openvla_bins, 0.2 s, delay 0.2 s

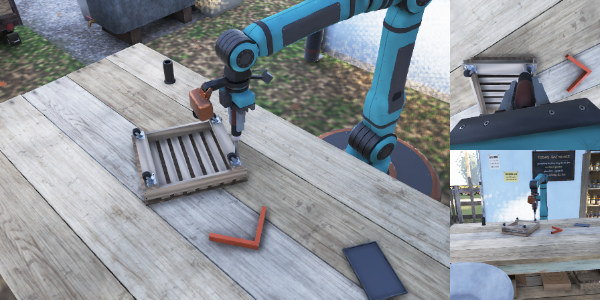R 32 -75 1101, 2 74 67, 51 57 -64, 30. Base. Camera 889, -1 -73 -68

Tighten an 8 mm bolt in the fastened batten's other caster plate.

128 128 128 128 128 128 0 128 128 128
